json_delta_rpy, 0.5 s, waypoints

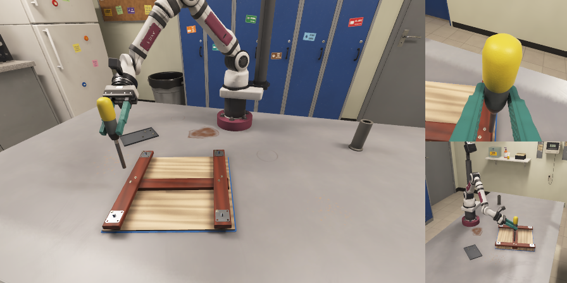R 517 -221 201, 83 25 -49, 29 -96 1, 29. Camera 867 158 434, -81 -26 -52, -29 96 -2

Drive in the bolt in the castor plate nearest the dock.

{"arm": {"position": {"x": -125.8, "y": -32.9, "z": -16.4}, "rotation": {"roll": 0.7, "pitch": 0.0, "yaw": 2.7}, "grip": 0.00}}
